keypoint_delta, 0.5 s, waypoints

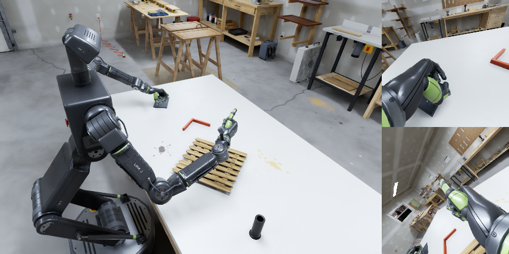R 178 670 1009, -35 -4 94, 93 -15 34, 0, tips 67 94 79, 22 36 66, 6 32 58, -11 29 54, -27 36 68. L -147 891 1496, 47 84 -26, -74 21 -64, 0, tips 17 -37 106, 19 -58 108, 6 -44 74, -10 -40 66, -22 -39 59. Base. Camera 942, 2 59 81, 100 -4 0

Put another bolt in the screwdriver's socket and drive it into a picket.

R514532452518485508528484506t498501500i500502495m500504498r500502497l500500497 L503505531445528542441533547t500499500i500500501m500500500r500500500l501500500 B500500500
